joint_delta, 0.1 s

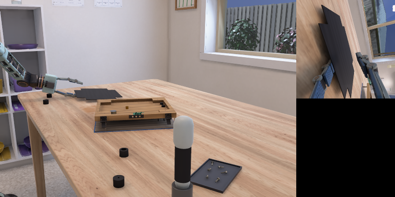R joints -73 79 -20 57 -70 59 40, 578 513 49, 95 -19 -26, 26 -5 97, 60. Torso joints 280. Base. Camera 128 -1065 375, 48 84 -24, 87 -50 -1

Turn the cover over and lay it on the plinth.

R502500500497500500497460 B500500500
